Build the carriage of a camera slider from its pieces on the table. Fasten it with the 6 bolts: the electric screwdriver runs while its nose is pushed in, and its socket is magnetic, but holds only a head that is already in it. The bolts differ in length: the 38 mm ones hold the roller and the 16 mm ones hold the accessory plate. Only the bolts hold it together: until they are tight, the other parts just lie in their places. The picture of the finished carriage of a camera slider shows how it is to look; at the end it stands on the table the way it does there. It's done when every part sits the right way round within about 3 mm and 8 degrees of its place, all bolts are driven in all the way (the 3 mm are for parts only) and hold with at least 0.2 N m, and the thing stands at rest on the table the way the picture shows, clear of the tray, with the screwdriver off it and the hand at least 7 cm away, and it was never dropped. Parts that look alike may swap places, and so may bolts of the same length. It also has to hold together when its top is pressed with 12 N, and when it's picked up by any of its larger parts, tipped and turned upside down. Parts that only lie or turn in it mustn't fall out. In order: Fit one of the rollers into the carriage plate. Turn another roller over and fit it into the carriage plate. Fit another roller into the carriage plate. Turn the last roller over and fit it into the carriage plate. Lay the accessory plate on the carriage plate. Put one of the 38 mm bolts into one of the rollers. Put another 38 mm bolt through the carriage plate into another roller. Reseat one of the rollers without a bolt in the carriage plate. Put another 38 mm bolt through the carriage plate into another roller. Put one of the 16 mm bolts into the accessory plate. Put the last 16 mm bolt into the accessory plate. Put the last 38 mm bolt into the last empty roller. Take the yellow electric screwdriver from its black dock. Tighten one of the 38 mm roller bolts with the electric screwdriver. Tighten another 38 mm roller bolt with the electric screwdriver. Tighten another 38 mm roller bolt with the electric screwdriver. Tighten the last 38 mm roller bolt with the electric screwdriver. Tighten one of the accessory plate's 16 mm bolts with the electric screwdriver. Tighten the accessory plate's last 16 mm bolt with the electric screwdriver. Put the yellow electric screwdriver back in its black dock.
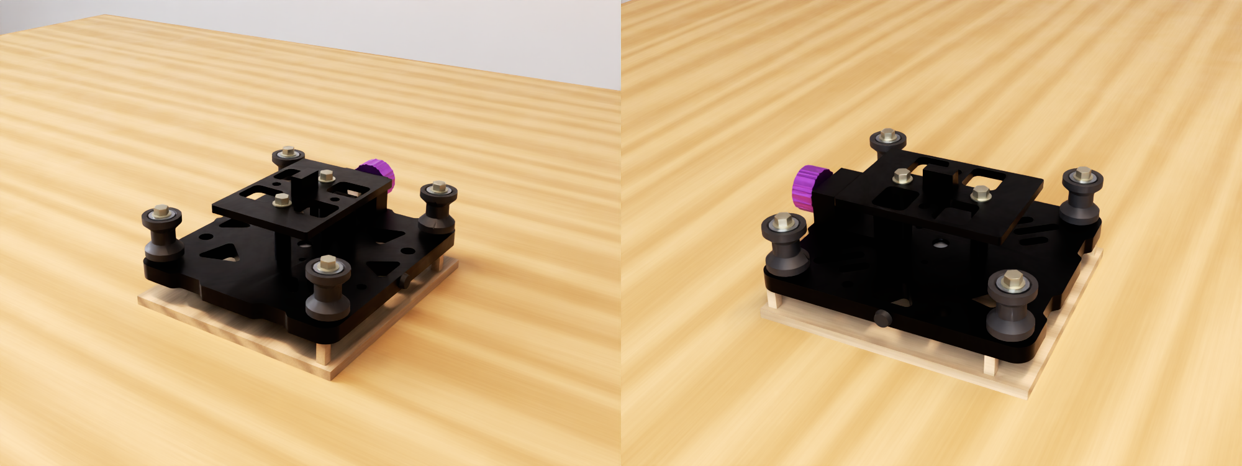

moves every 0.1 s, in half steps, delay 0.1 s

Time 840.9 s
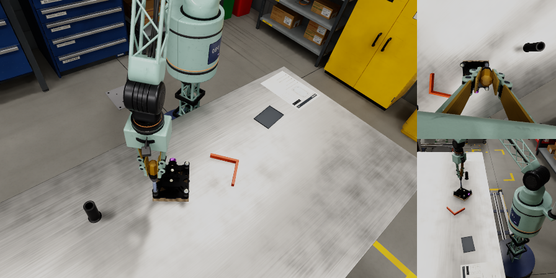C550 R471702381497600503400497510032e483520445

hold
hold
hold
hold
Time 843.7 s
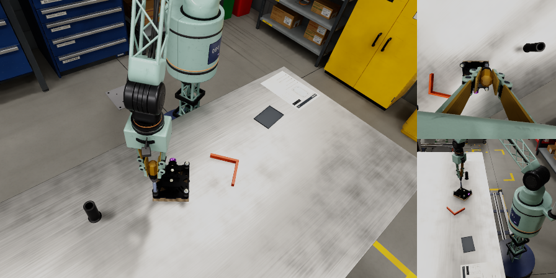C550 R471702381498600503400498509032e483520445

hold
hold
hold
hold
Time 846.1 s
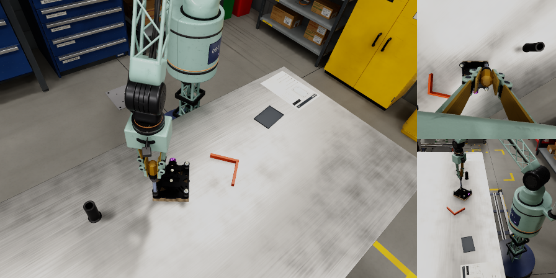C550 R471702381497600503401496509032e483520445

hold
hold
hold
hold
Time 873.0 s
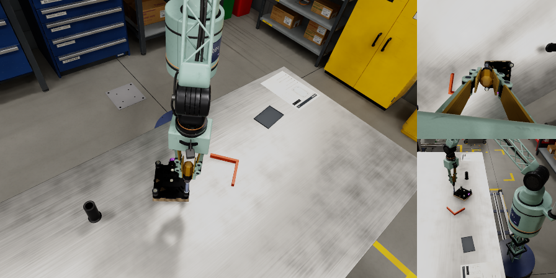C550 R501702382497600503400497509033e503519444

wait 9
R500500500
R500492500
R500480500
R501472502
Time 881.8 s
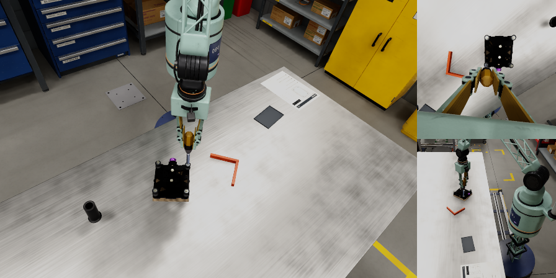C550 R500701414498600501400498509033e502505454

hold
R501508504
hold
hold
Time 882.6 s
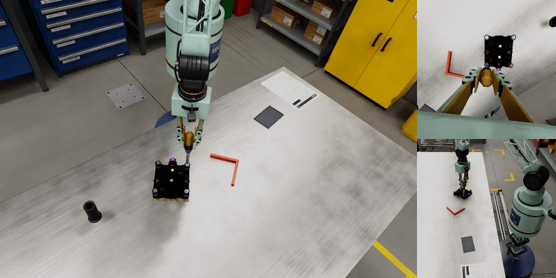C550 R500701414497600501400497509033e502505454

hold
hold
hold
hold
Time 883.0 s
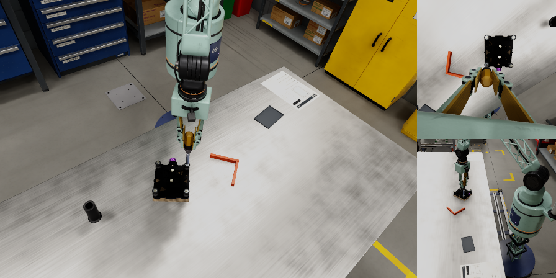C550 R500701414497600501400497509033e503505454

hold
hold
hold
hold
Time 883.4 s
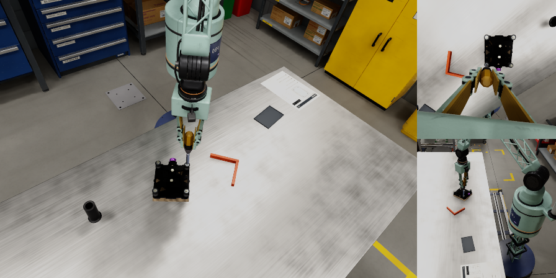C550 R500701414497600501400497509033e503505454

hold
hold
hold
hold
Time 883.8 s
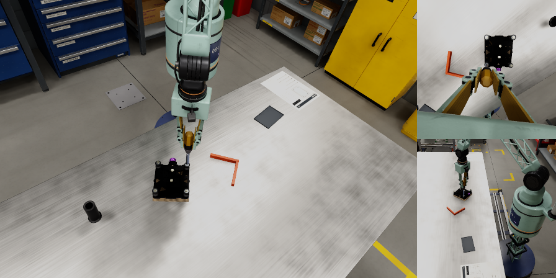C550 R500701414497600501400497509032e503505454

hold
hold
hold
hold
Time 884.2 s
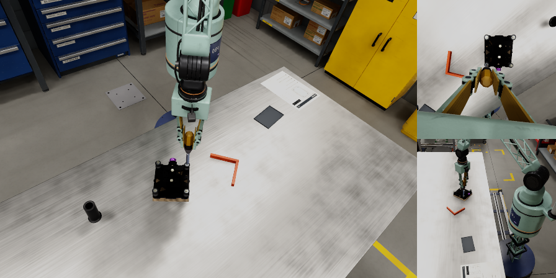C550 R500701414497600501400497509032e503505454

hold
hold
hold
hold
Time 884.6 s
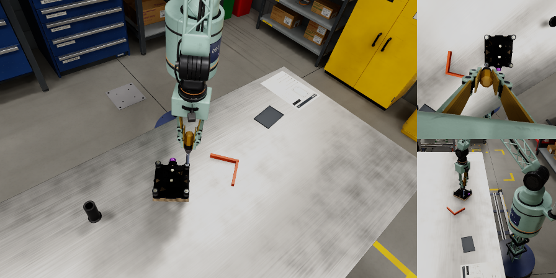C550 R501701414497600501400497509032e503505454

hold
hold
hold
hold
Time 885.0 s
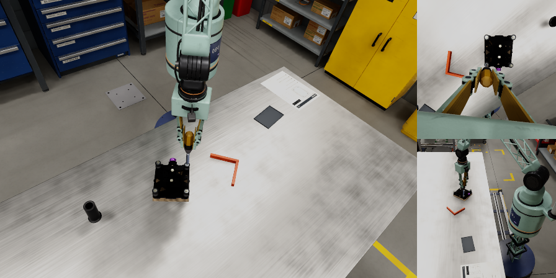C550 R500701414497600501400497509032e503505454

hold
hold
hold
hold
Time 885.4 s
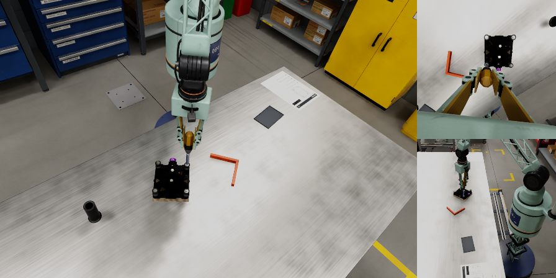C550 R500701414497600501400497509032e503505454

hold
hold
hold
hold
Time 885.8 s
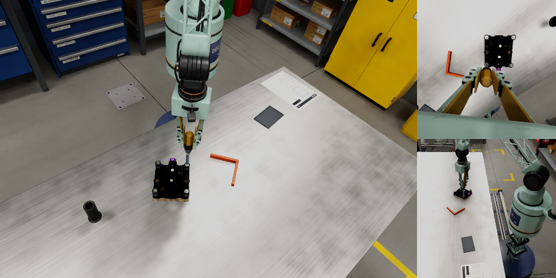C550 R500701414497600501400497509032e503505454

hold
hold
hold
hold
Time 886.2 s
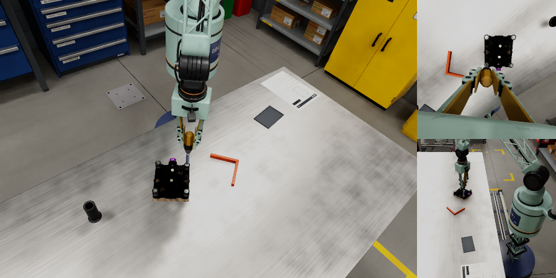C550 R500701414497600501400497509032e503505454

R501506502
hold
hold
hold
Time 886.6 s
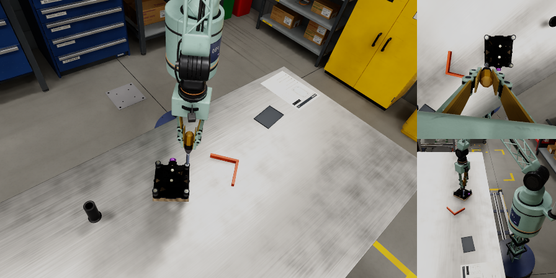C550 R501701414497600502400497509032e503505454

hold
hold
hold
hold
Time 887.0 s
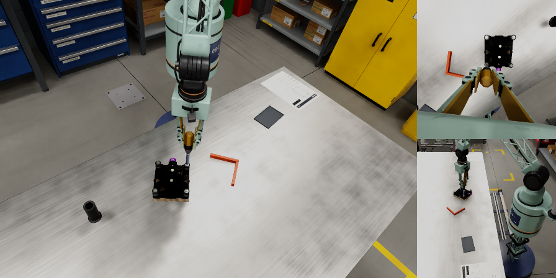C550 R501701414497600502400497509032e503505454

hold
hold
hold
hold
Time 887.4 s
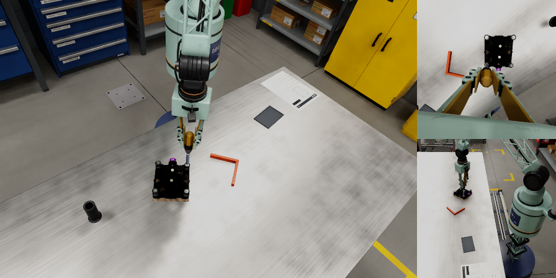C550 R501701414497600502400497509032e503505454

hold
hold
hold
hold
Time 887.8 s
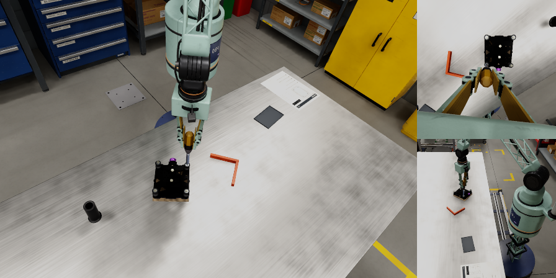C550 R501701414497600501400497509032e503505454

hold
hold
hold
hold
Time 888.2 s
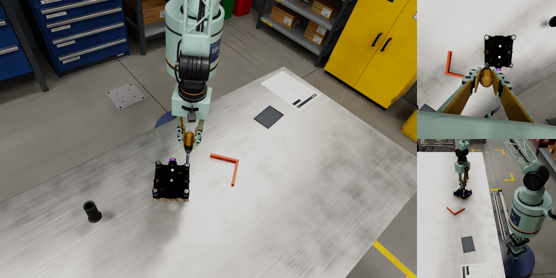C550 R501701414497600502400497509032e503505454

hold
R500508504
hold
hold
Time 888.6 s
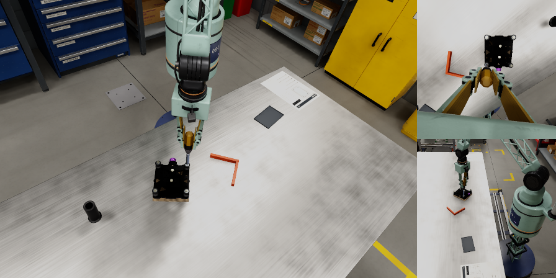C550 R501701414497600501400497509032e503506454

hold
hold
R499508503
hold
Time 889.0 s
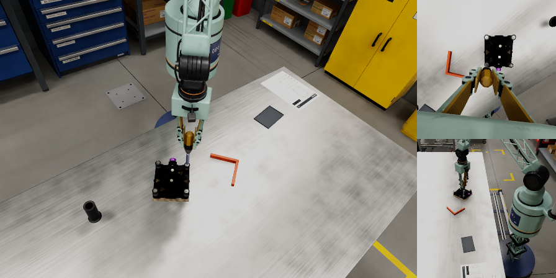C550 R501701414497600501400497509032e503505454

hold
R501510504
hold
R501508504
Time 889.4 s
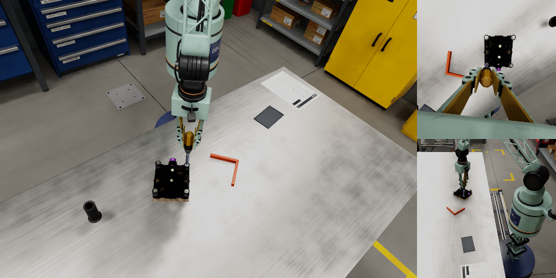C550 R500701414497600501400497509032e503506454

hold
hold
hold
hold
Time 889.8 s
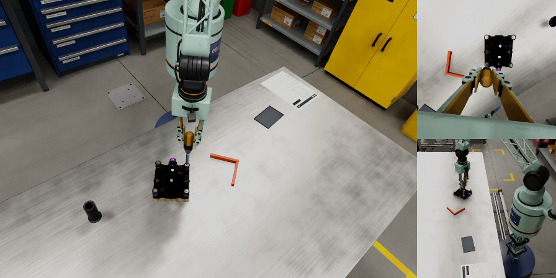C550 R501701414497600501400497509032e503506454

hold
hold
hold
hold
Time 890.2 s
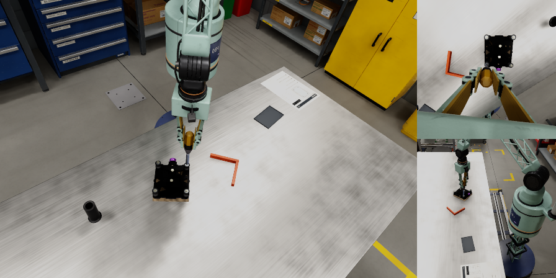C550 R501701414497600502400497509032e503506454

hold
hold
hold
hold
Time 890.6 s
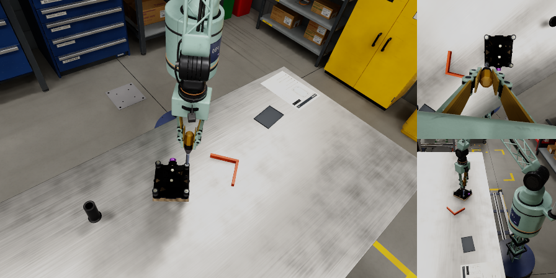C550 R501701414497600501400497509032e503506454

hold
hold
hold
hold
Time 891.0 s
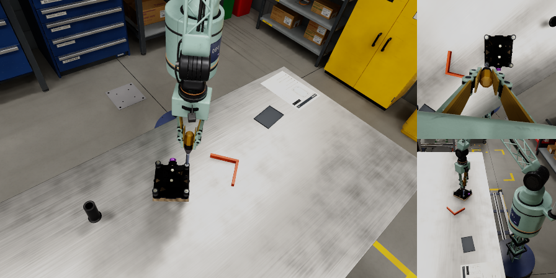C550 R501701414497600502400497509032e503506454

hold
hold
hold
hold
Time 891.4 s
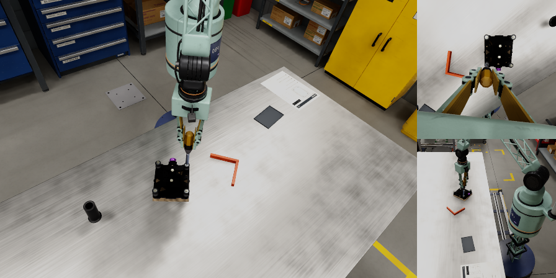C550 R501701414497600502400497509032e503506454

hold
hold
hold
hold
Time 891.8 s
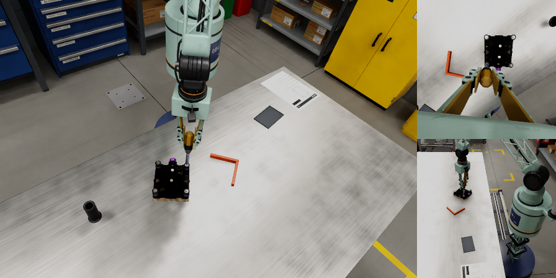C550 R500701414497600502400497509032e503506454

hold
hold
hold
hold
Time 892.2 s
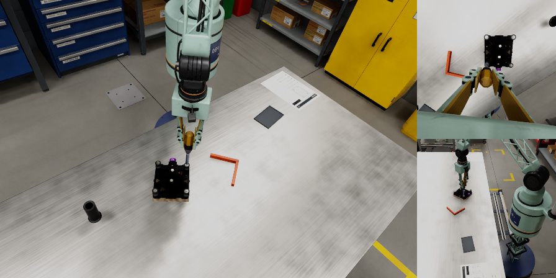C550 R501701414497600502400497509032e503506454

hold
hold
hold
hold
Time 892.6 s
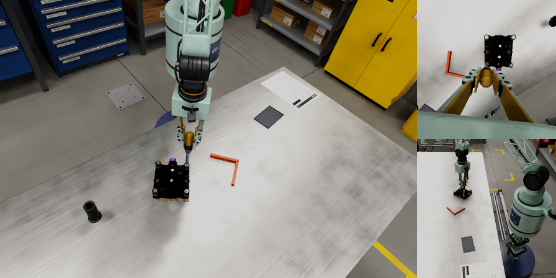C550 R501701414497600502400497509032e503506454

hold
hold
hold
hold
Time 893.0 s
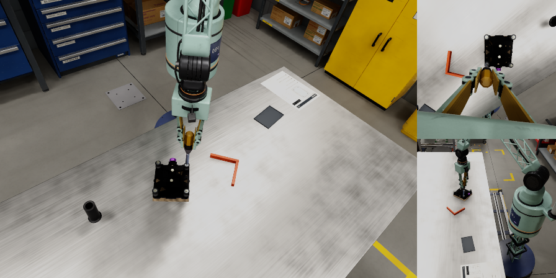C550 R501701414497600502400497509032e503506454

hold
hold
hold
hold
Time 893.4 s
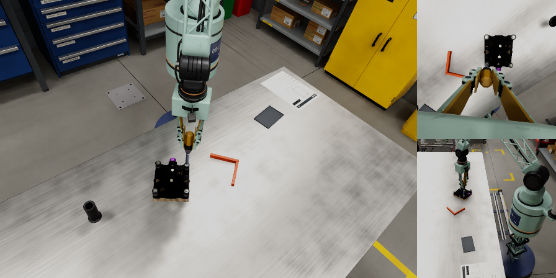C550 R500701414497600502400496509032e503506454

hold
hold
hold
hold
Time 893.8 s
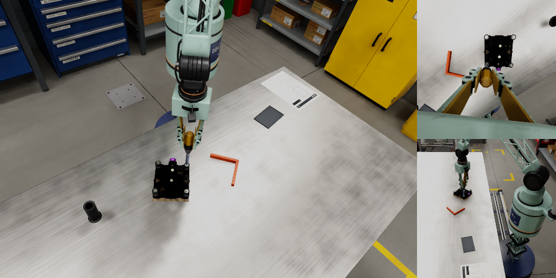C550 R501701414497600502400497509032e503506454

hold
hold
hold
hold
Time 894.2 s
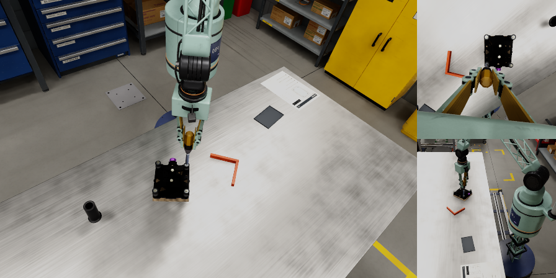C550 R500701414497600502400496509032e503506454

hold
hold
hold
hold
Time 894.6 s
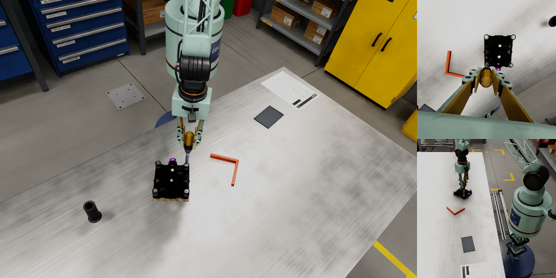C550 R500701414496600502401496509032e503506454

hold
hold
hold
hold
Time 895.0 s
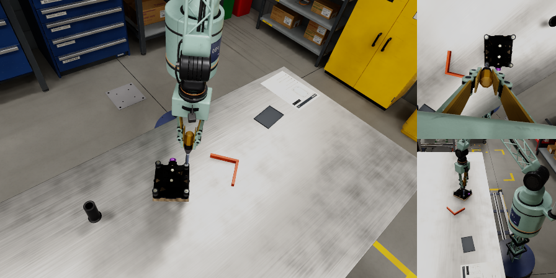C550 R500701414496600502401496509032e503506454

hold
hold
hold
hold
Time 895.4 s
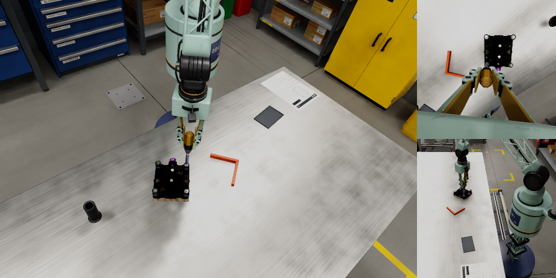C550 R500701414496600502401496509032e503506454

hold
hold
hold
hold
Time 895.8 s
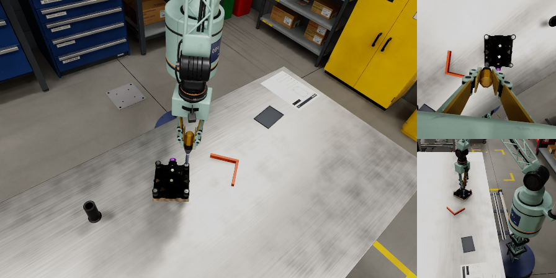C550 R500701414496600502401496509032e503506454

hold
hold
hold
hold
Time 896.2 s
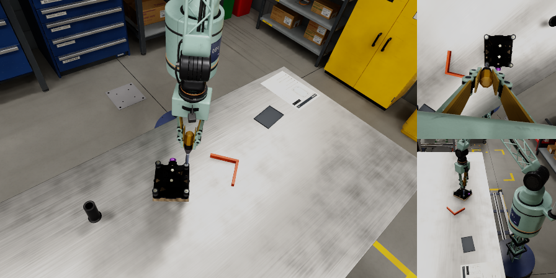C550 R500701414496600502401496509032e503506454

hold
hold
hold
hold
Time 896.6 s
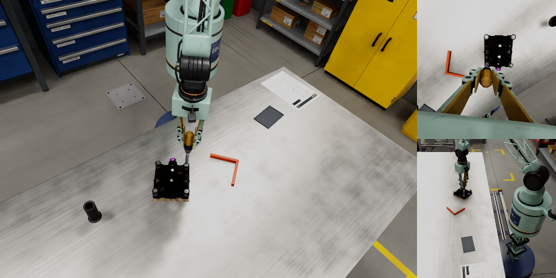C550 R500701414496600502401496509032e503506454

hold
hold
hold
hold
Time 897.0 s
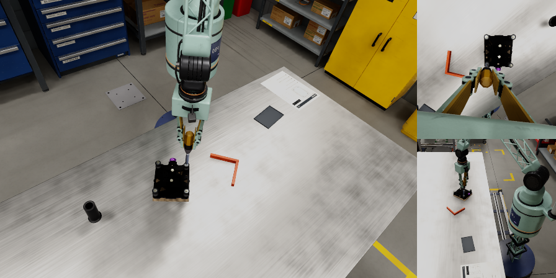C550 R500701414496600502401496509032e503506454

hold
hold
hold
hold
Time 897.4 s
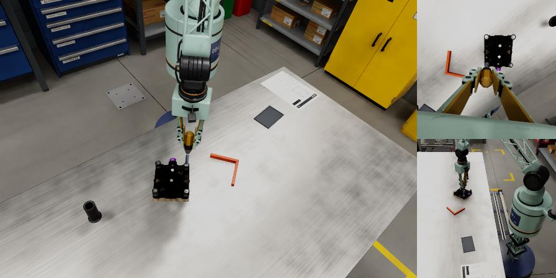C550 R500701414496600502400496509032e503506454

hold
hold
hold
hold
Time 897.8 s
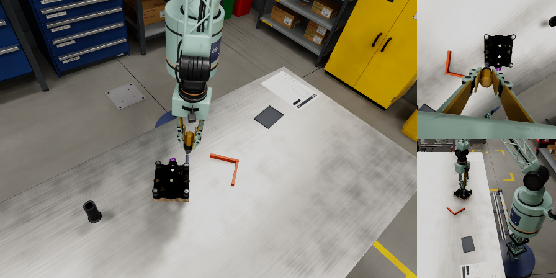C550 R500701414496600502401496509032e503506454

hold
hold
hold
hold
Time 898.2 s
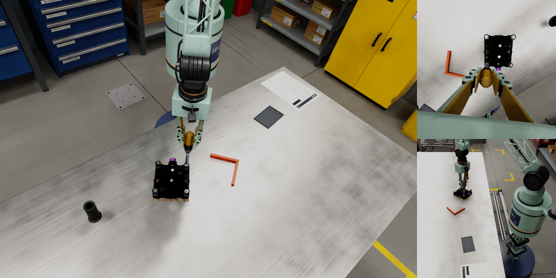C550 R500701414496600502400496509032e503506454

hold
hold
hold
hold
